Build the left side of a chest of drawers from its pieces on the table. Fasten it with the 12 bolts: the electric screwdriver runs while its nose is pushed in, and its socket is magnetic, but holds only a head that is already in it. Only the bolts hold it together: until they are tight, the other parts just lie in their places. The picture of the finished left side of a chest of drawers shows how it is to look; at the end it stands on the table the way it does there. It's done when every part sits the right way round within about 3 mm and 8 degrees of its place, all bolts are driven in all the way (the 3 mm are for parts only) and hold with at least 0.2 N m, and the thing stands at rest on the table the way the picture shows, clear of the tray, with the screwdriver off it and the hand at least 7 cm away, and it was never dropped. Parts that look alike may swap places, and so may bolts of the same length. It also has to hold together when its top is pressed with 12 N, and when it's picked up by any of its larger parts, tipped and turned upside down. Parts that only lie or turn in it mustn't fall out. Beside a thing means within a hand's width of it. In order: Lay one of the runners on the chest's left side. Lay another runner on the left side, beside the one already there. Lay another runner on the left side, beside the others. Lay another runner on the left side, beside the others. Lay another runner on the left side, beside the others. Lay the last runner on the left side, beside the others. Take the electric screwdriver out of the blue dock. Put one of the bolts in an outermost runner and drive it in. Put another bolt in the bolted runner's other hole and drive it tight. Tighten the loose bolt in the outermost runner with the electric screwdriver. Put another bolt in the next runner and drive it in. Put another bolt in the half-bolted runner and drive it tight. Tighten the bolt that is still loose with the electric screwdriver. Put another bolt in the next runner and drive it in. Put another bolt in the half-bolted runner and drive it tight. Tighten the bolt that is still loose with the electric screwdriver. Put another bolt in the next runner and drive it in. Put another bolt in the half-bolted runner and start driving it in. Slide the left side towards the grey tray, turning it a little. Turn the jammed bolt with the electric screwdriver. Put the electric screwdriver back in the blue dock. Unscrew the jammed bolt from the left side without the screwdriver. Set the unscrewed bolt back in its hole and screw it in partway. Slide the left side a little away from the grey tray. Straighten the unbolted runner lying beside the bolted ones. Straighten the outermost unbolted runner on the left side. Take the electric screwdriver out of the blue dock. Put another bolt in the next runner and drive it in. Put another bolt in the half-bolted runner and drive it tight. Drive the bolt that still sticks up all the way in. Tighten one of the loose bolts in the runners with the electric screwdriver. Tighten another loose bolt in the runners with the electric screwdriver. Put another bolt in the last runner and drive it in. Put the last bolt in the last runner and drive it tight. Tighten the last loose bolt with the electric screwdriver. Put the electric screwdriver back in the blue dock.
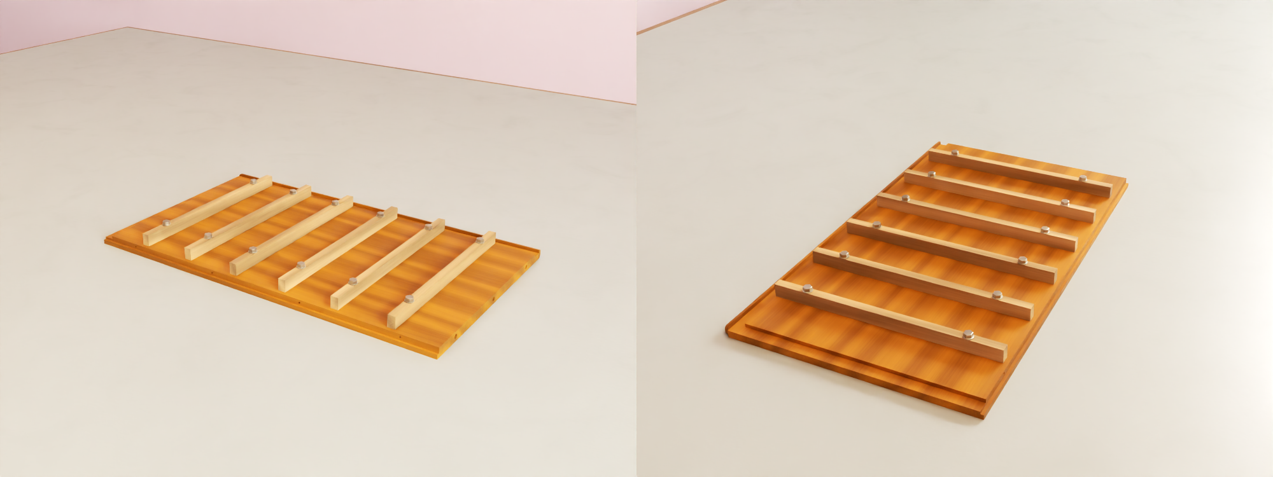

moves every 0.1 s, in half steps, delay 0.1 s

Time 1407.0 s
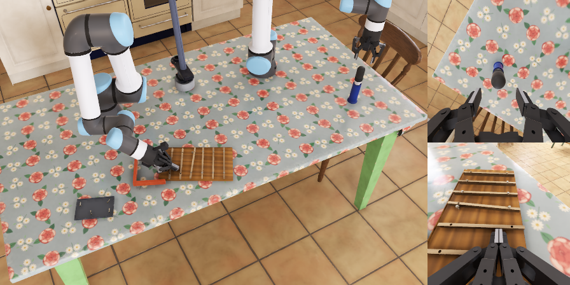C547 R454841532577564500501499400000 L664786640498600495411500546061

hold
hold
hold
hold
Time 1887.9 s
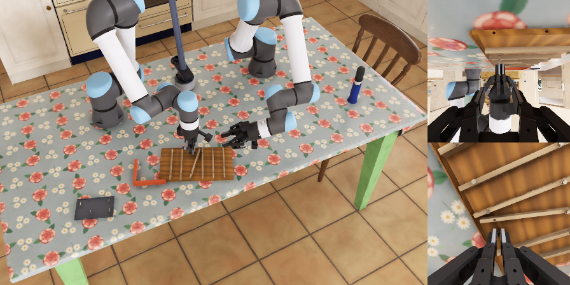C547 R470840554500600500465500406006 L505825556407537500499499400048

hold
hold
hold
R500500500500488500500
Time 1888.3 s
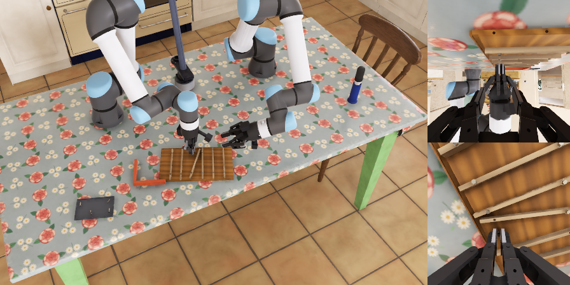C547 R470840554500600500465500406006 L505825556407537500499499400048

R500500500500450500500
R500500500500414500500
R500500500500402500500
R500500500500400500500
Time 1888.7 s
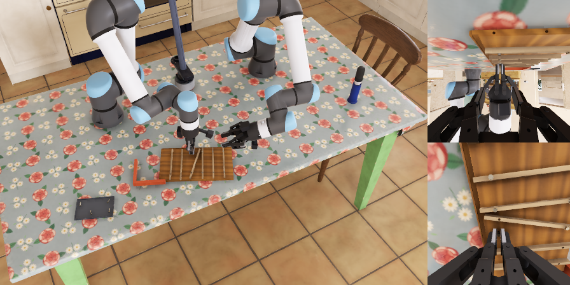C547 R470840554500600499500499400006 L505825556407537500499499400048

R500500500500402500500
R500500500500402500500
R500500500500400500500
R500500500500400500500
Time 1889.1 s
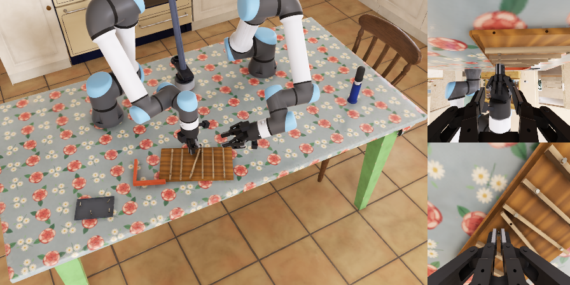C547 R471840554501600499568499427006 L505825556407537500499499400048

R500500500500400500500
R500500500499402502500
R500500500499400502500
R500500500500400500500
